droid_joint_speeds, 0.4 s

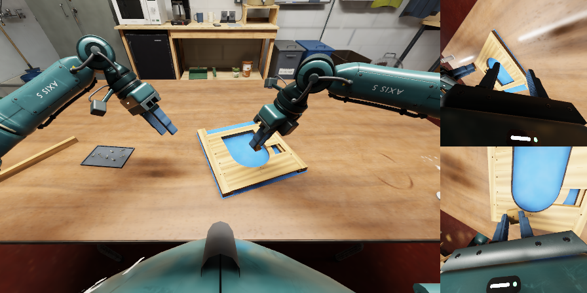R joints 98 46 -93 109 -78 70 28, 450 -104 127, 8 36 -93, 57 -78 -26, 22. L joints 74 45 -57 95 -73 93 14, 464 147 160, -11 -52 -85, 56 67 -48, 57. Torso joints 265. Base. Head 0 44. Camera 111 0 436, 72 0 -69, 0 -100 0

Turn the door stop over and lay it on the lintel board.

[0.09, -0.33, -0.35, -0.14, -0.18, 0.40, 0.67, 0.83, 0.15, 0.01, -0.31, 0.28, -0.56, 0.31, -0.16, 0.46, 0.002, 0.000, 0.000, 0.000, 0.00, 0.00]
